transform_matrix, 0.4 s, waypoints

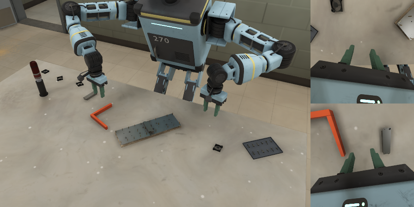R 455 -266 62, 1 0 -100, -24 -97 0, 45. L 398 331 107, 0 1 -100, -26 -96 -1, 45. Base. Camera 1347 486 921, -70 -33 -64, -42 91 0
right matrix: 0.972 -0.235 0.008 0.455 -0.235 -0.972 -0.004 -0.266 0.008 0.002 -1.000 0.062; gripper: 0.045
left matrix: 0.964 -0.265 -0.002 0.398 -0.265 -0.964 0.009 0.331 -0.004 -0.008 -1.000 0.107; gripper: 0.045
base: 0.000 0.000 0.000

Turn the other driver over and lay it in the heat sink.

right matrix: 0.972 -0.235 0.008 0.455 -0.235 -0.972 -0.005 -0.266 0.009 0.003 -1.000 0.062
left matrix: 0.964 -0.265 -0.002 0.398 -0.265 -0.964 0.008 0.332 -0.004 -0.007 -1.000 0.106
base: 0.000 -0.055 0.000
